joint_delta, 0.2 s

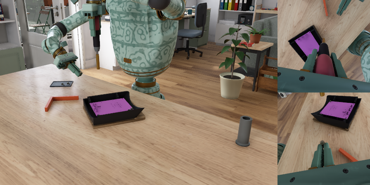R joints 63 41 -73 97 -87 63 -83, 450 -47 874, -15 80 -58, 98 19 0, 4. L joints 111 29 -81 104 -121 126 -37, 448 98 1086, 0 0 -100, -94 -35 0, 34. Torso joints 292. Base. Camera 1223 1035 1284, -69 -62 -37, -66 75 0

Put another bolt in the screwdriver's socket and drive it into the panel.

R439445552463580466436496 L514440507462507506521490
